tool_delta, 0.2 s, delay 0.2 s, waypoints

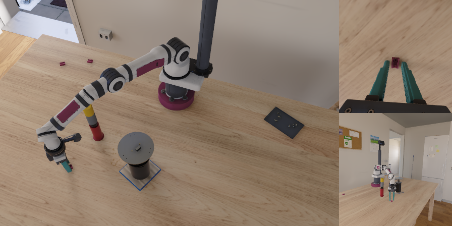R -412 1095 521, 0 100 0, 42 0 -91, 27. Camera 1118, 0 82 58, 100 1 0

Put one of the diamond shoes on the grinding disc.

R500500508500500500500
